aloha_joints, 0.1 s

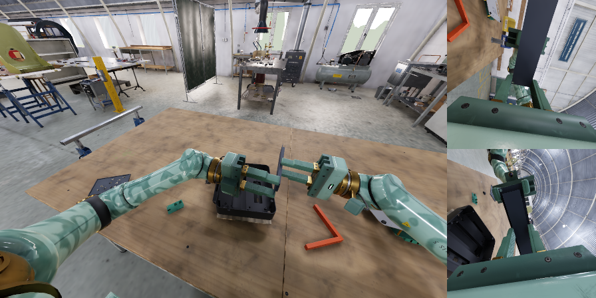R joints 62 40 -58 100 154 -48 27, 502 -12 271, 1 100 0, 0 0 100, 28. L joints 43 39 -41 118 131 -48 -135, 427 10 271, 1 -100 0, -1 0 100, 38. Torso joints 268. Base. Head 22 38. Camera 176 32 556, 73 30 -61, 37 -93 0
[0.751, 0.682, -0.715, 2.059, 2.289, -0.840, -2.363, 0.35, 1.081, 0.692, -1.010, 1.745, 2.683, -0.831, 0.463, 0.25, 0.268, 0.000, 0.000, 0.000, 0.382, 0.657]

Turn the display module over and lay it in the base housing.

[0.752, 0.683, -0.716, 2.059, 2.287, -0.838, -2.360, 0.26, 1.084, 0.689, -1.010, 1.740, 2.689, -0.843, 0.466, 0.42, 0.268, 0.000, 0.000, 0.000, 0.379, 0.657]
